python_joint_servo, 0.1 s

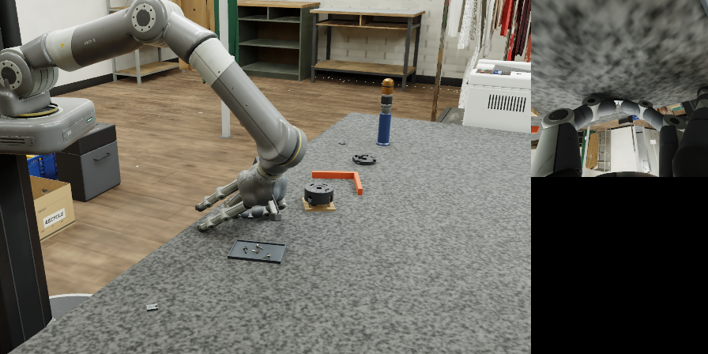R joints 9 65 -16 67 4 99 89, 623 -81 768, -32 48 -82, -89 -46 8, 6, tips 0 -17 158, 30 124 157, 0 12 160, -30 116 164. Torso joints 705. Base. Camera 798 -1292 1339, -10 93 -36, 99 11 0
arm.servo_j([0.162, 1.136, -0.274, 1.177, 0.075, 1.720, 1.556])
arm.gripper.move(0.006)
arm.move_thumb(0.000, -0.017, 0.158)
arm.move_index(0.030, 0.124, 0.157)
arm.move_middle(0.000, 0.012, 0.160)
arm.move_ring(-0.030, 0.116, 0.164)
torso.move(0.705)
base.move(0.000, 0.000, 0.000)

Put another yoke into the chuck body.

arm.servo_j([0.164, 1.124, -0.271, 1.189, 0.079, 1.718, 1.550])
arm.gripper.move(0.000)
arm.move_thumb(0.000, -0.015, 0.157)
arm.move_index(0.030, 0.117, 0.163)
arm.move_middle(0.000, 0.009, 0.158)
arm.move_ring(-0.030, 0.109, 0.169)
